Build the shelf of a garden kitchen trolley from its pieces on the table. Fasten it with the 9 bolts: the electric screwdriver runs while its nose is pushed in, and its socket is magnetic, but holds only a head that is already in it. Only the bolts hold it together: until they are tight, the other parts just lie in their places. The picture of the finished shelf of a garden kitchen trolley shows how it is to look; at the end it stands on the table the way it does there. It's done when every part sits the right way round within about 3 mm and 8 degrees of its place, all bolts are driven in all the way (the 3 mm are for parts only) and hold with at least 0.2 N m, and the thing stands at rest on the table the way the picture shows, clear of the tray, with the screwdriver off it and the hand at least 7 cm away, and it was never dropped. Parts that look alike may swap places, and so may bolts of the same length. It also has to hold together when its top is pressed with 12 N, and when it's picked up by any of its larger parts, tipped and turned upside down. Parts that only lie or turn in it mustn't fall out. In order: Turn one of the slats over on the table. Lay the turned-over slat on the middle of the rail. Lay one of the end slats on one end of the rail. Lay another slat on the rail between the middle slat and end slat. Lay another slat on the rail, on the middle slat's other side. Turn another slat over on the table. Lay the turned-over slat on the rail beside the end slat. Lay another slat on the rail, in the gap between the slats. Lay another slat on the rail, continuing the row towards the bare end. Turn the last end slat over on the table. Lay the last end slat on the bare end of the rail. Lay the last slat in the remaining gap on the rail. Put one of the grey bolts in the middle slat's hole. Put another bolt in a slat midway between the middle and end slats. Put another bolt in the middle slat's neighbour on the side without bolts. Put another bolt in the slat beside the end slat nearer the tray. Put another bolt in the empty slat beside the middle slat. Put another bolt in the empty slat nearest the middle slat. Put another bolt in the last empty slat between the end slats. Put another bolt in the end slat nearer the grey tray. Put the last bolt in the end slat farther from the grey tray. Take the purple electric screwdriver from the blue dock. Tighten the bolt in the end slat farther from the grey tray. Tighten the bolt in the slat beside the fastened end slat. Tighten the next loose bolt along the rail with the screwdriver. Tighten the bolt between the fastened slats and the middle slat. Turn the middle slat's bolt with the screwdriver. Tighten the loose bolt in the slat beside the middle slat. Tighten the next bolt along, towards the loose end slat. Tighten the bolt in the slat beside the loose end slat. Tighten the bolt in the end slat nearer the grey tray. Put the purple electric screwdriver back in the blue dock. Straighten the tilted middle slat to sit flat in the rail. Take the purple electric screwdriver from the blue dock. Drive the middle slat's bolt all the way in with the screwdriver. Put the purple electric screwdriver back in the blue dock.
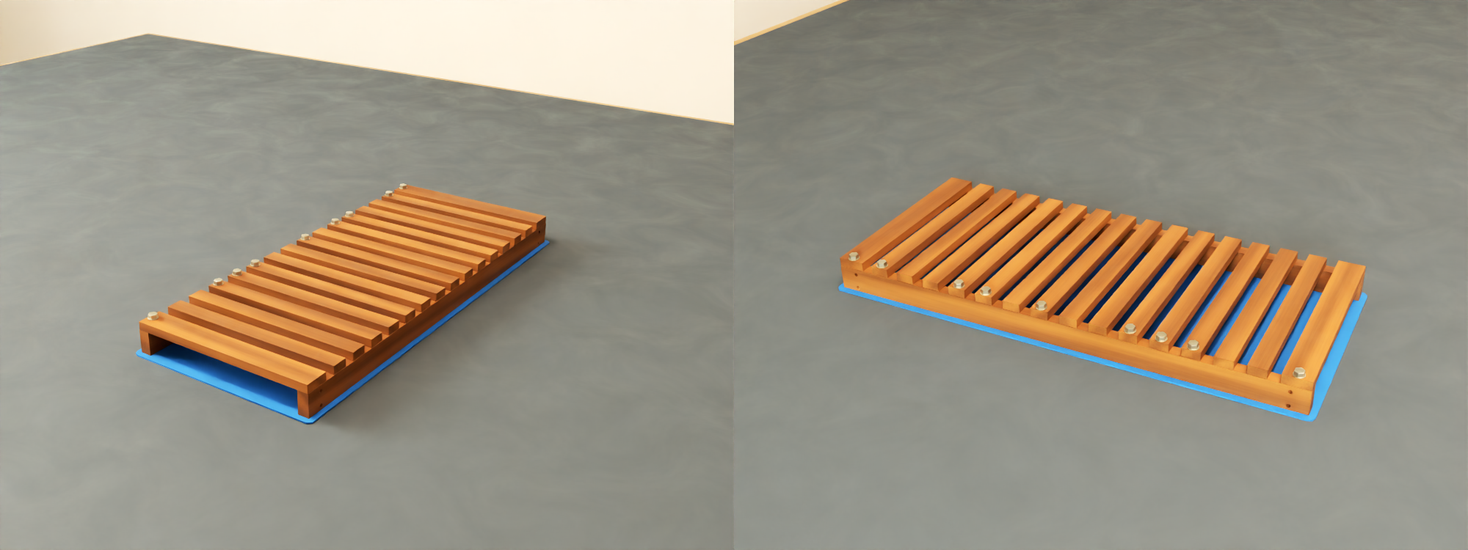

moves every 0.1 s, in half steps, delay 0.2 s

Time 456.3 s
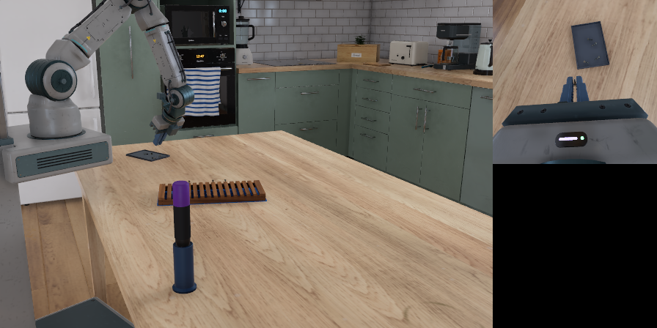C515 R423607710460582542571499571006e409478684

R570490426480524484500
R566496422480524484500
R562502418478524485500
R557506416477524486500
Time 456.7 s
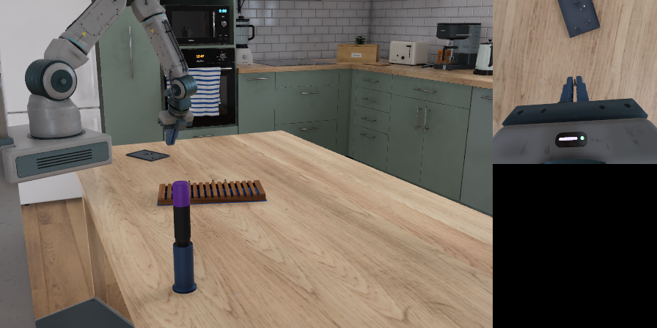C515 R437604694478591535582498557006e407474680

R554508414477524486500e504506504
R549508408476524488500
R543510406476524488500
R539514404474524489500
